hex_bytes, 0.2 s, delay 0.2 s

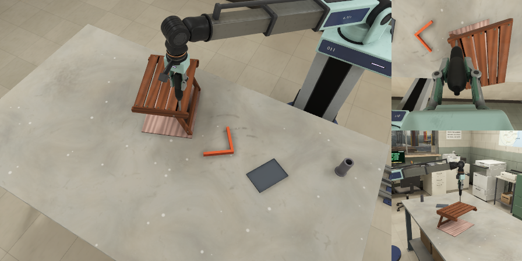R -60 829 750, 0 100 0, -92 0 39, 30. Base. Camera 1177, 0 83 55, 100 0 0

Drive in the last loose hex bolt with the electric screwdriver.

800800800800800800CCD800800800
